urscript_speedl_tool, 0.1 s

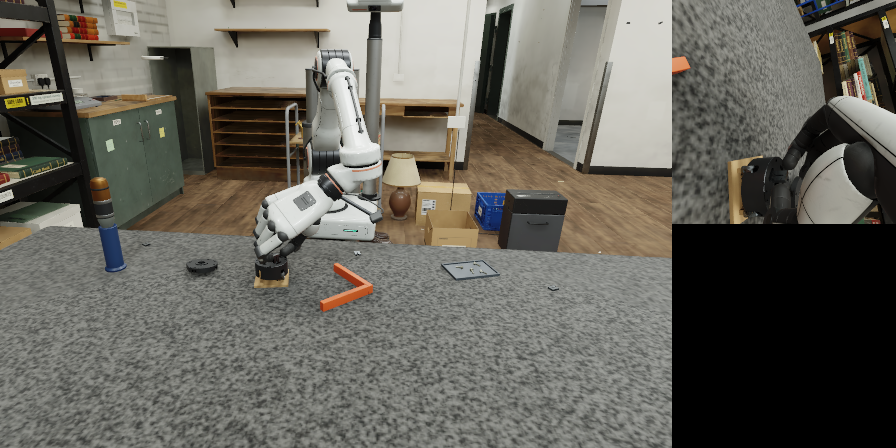R -139 427 881, -46 83 32, -65 -8 -75, 9, tips 24 45 154, 25 89 157, 9 62 105, -14 57 93, -31 55 85. Base. Camera 487, 0 36 93, 100 -1 0

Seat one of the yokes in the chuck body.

speedl(in_tool([-0.009, 0.008, 0.004, 0.00, 0.00, 0.00]), a=5)
rq_move(243)
set_thumb([0.000, 0.025, -0.002])
set_index([0.008, -0.032, 0.003])
set_middle([0.000, 0.000, 0.000])
set_ring([0.000, 0.000, 0.000])
set_little([0.000, 0.000, 0.000])
set_base([0.000, 0.000, 0.00])
